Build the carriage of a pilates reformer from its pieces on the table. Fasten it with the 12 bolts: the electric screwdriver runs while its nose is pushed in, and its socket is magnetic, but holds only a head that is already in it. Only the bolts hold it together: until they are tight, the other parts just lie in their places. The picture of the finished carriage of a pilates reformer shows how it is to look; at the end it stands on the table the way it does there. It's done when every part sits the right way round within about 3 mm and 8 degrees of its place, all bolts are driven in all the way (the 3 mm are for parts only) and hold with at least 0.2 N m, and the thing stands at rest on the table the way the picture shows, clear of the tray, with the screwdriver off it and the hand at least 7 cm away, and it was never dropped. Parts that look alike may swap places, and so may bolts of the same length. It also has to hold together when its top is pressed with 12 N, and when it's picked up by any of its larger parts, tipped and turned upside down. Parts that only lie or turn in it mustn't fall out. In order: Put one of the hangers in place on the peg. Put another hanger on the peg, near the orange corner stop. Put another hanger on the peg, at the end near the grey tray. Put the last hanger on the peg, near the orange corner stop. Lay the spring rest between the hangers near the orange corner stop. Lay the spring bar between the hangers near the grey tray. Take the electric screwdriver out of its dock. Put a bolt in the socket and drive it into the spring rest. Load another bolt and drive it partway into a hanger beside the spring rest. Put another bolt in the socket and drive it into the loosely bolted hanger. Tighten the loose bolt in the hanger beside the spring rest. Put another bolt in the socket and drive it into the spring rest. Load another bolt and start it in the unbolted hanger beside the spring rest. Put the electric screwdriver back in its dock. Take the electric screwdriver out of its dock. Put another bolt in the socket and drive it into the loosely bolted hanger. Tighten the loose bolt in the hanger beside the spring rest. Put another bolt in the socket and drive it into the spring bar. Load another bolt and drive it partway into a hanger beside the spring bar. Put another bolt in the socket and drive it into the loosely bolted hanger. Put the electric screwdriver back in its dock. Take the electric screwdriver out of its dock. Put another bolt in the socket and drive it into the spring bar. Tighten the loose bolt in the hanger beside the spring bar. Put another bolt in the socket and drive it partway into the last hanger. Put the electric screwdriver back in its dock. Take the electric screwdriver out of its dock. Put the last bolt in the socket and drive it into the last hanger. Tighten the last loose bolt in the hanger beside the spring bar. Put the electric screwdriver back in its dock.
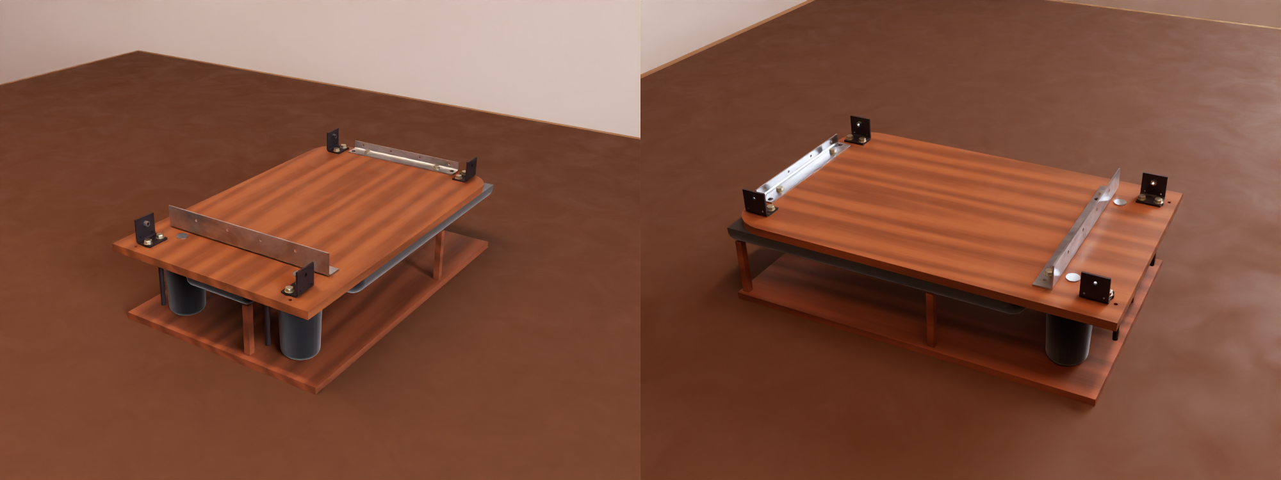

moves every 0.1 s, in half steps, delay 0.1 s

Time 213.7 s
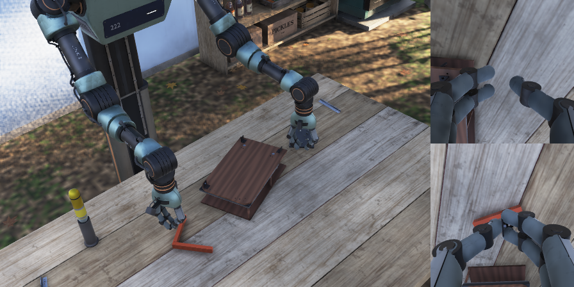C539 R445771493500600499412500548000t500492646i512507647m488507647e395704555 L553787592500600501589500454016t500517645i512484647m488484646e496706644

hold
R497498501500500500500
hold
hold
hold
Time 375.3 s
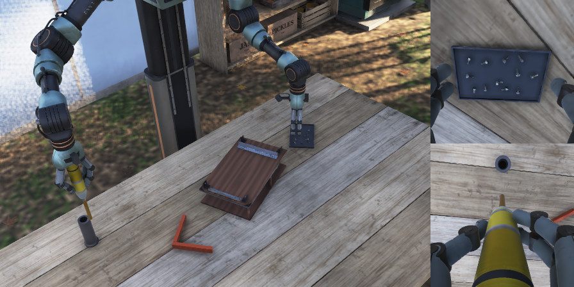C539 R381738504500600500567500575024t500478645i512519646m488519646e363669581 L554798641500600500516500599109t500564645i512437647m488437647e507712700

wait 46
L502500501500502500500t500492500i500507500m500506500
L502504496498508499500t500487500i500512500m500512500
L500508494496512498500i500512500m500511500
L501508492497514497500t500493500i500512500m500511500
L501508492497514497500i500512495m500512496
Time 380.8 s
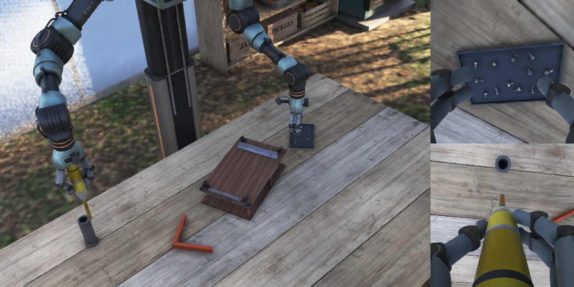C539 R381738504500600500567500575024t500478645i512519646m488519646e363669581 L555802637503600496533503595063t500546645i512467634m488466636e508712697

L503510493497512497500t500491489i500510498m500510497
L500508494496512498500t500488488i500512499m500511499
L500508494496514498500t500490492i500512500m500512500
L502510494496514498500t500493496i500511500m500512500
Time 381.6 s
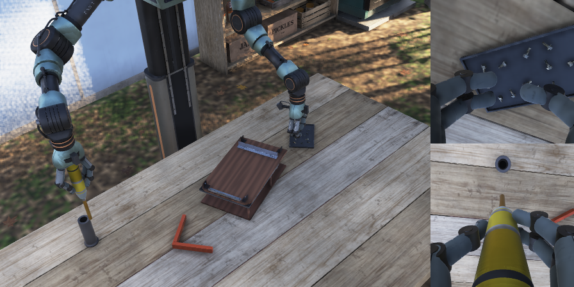C539 R381738504499600500567500575024t500478645i512519646m488519646e363669581 L555807633504600491551506586020t500525629i512488630m488487631e511711694

Lt500497499i500503499m500502499
Lt500497497i500504498m500504498
Lt500497498i500504498m500505498
Lt500497499
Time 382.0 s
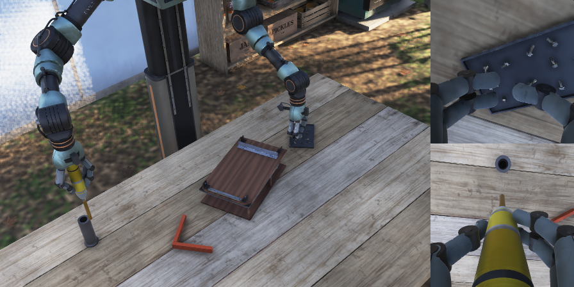C539 R381738504500600500567500575024t500478645i512519646m488519646e363669581 L555808632504599491553506585010t500518628i512491629m488490629e511711693

Lt500497500
hold
Lt500498500
hold
Lt500498502i500497502m500496502
Lt500498502
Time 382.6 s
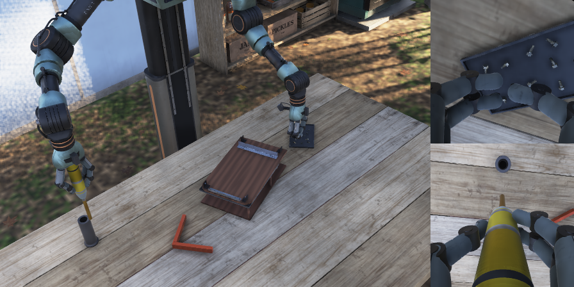C539 R381738504499600500567500575024t500478645i512519646m488519646e363669581 L555808633504599491553506585004t500514628i512492629m488493629e511711693

hold
hold
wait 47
L498504504
L496516505
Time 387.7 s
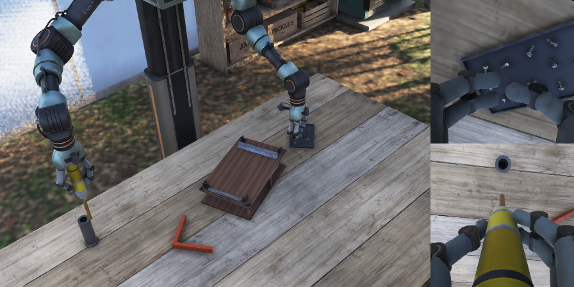C539 R381738504500600500567500575024t500478645i512519646m488519646e363669581 L555808633504599491553506585006t500512630i512490630m488489631e511711693

L493524506
L495522507
L498518506
L498514504498502499500
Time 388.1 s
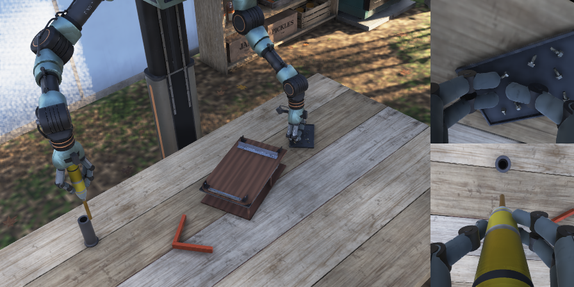C539 R381738504499600500567500575024t500478645i512519646m488519646e363669581 L554813633504599491553506585006t500512630i512490630m488489631e513710691

L499508502t500494500i500505500m500505500
L501504503500500500500t500495500
Lt500496500m500505500
Lt500501500i500500501m500501499
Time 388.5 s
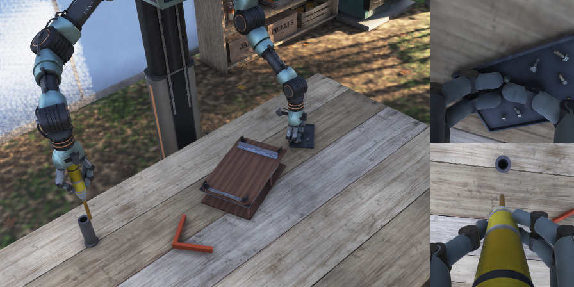C539 R381738504500600500567500575024t500478645i512519646m488519646e363669581 L554814633504599490554506584000t500507629i512494630m488493631e514710690

Lt500498499i500501500m500502499
Lt500496498i500503499m500503498
hold
Lm500503498
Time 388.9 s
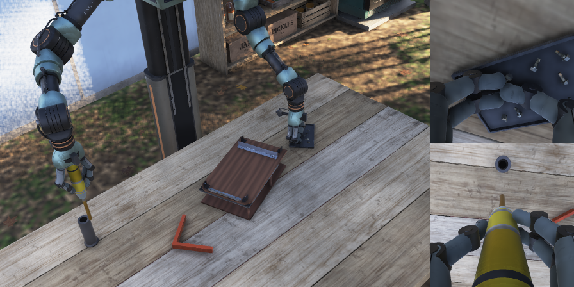C539 R381738504500600500567500575024t500478645i512519646m488519646e363669581 L554814633504599490553506584000t500505628i512496629m488495630e514710690

Lt500497499i500502500m500503499
hold
Li500503500
hold
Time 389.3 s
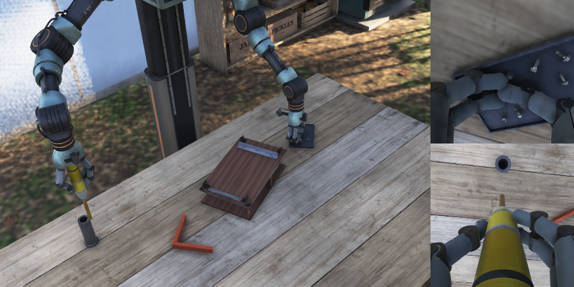C539 R381738504500600500567500575024t500478645i512519646m488519646e363669581 L554814633504599490553506584000t500504628i512496629m488496630e514710690

Lt500497498
L500498506
L500492506t500499500i500501501m500501500
L501486503i500501500
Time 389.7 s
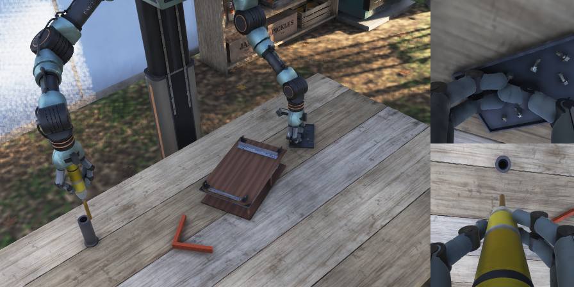C539 R381738504499600500567500575024t500478645i512519646m488519646e363669581 L554814633504599490553506584000t500504628i512496630m488496630e513710691

L504478500
L504474500m500502499
L504476500
L504482500
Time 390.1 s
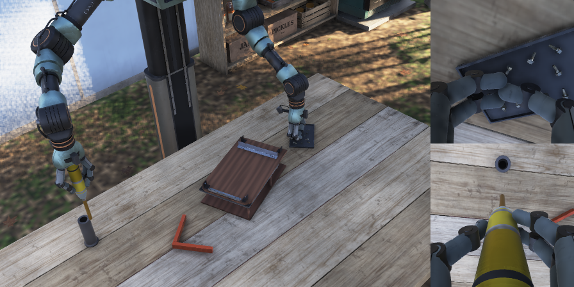C539 R381738504500600500567500575024t500478645i512519646m488519646e363669581 L555810633504599491553506584000t500505629i512496630m488496630e511711693

hold
hold
L501498503
hold
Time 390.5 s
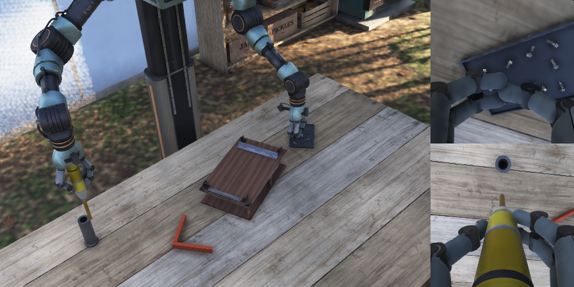C539 R381738504499600500567500575024t500478645i512519646m488519646e363669581 L555808632504599490553506584000t500505629i512496630m488496630e511711693

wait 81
Lt500498499
L500502506502494501500t500497498i500503499m500503499
L498508510507486505500i500503498m500503498
L495514511510482506500t500498499i500502499m500502499
